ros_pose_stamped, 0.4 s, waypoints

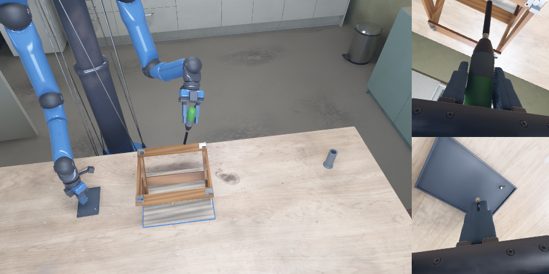R 494 -263 817, 11 0 -99, 87 47 10, 2. L 568 255 1132, 59 -38 -71, 30 92 -24, 38. Base. Camera 1428 -93 2051, -60 29 -74, 46 89 -3
right_pose: {position: {x: 0.4939, y: -0.2633, z: 0.8174}, orientation: {x: 0.512, y: 0.857, z: 0.029, w: 0.048}}
right_gripper: {position: 0.0018}
left_pose: {position: {x: 0.5678, y: 0.2547, z: 1.1324}, orientation: {x: 0.100, y: 0.919, z: -0.168, w: 0.341}}
left_gripper: {position: 0.0380}
base: {forward: 0.0000, left: 0.0000, turn_left: 0.000}

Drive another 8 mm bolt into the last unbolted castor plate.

right_pose: {position: {x: 0.5040, y: -0.2287, z: 0.8511}, orientation: {x: 0.658, y: 0.725, z: 0.173, w: -0.105}}
right_gripper: {position: 0.0000}
left_pose: {position: {x: 0.5591, y: 0.1642, z: 1.1186}, orientation: {x: -0.067, y: 0.894, z: -0.308, w: 0.320}}
left_gripper: {position: 0.0286}
base: {forward: -0.0001, left: -0.0001, turn_left: 0.000}
